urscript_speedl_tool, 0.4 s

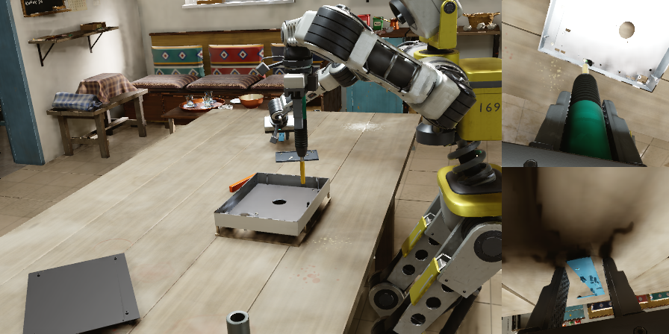R 70 631 2036, 6 71 70, -100 0 8, 36. L 92 363 1286, 0 100 0, 26 0 97, 31. Base. Camera 647, -3 34 94, 100 7 0

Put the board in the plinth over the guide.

speedl(in_tool([0.001, -0.002, 0.000, -0.01, 0.00, -0.01]), a=5) # right
rq_move(186) # right
speedl(in_tool([0.000, 0.000, 0.000, 0.00, 0.00, 0.00]), a=5) # left
rq_move(255) # left
set_base([0.000, 0.000, 0.000])
